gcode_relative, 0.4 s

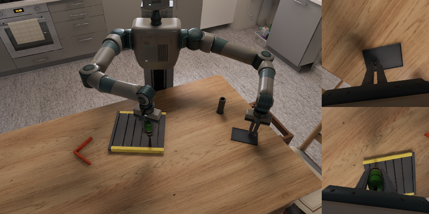R 666 -12 159, -1 0 -100, -34 -94 0, 37. L 559 566 26, 0 0 -100, -31 -95 0, 9. Base. Camera 1431 92 1114, -70 -4 -71, -4 100 -2

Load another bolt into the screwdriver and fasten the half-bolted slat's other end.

T1 G91 G1 X0.0 Y0.0 Z0.0 A0.0 B0.0 C0.0 S26.7
T2 G91 G1 X-0.7 Y0.6 Z-7.7 A0.0 B0.0 C0.0 S9.7
